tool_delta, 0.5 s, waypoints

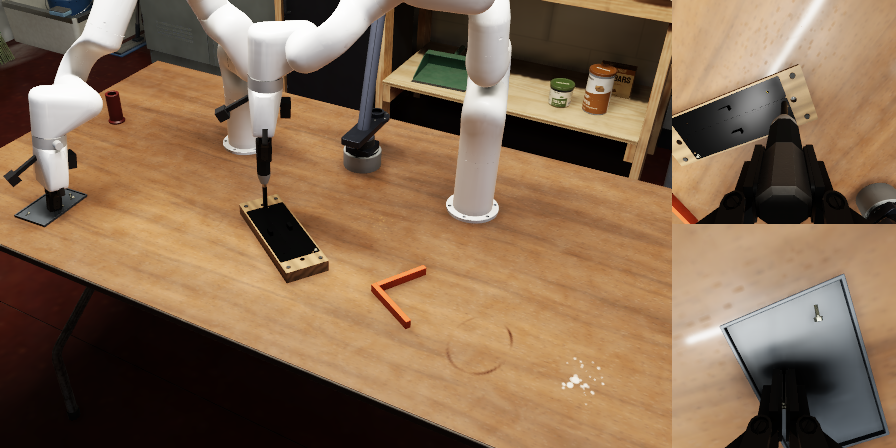R -679 1019 1513, -12 99 -11, -66 0 75, 3. L -162 855 1481, -7 100 -1, -8 0 100, 30. Camera 1049, 0 58 81, 100 0 0

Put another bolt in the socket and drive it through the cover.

R500501502500500500497 L498500506500499500470
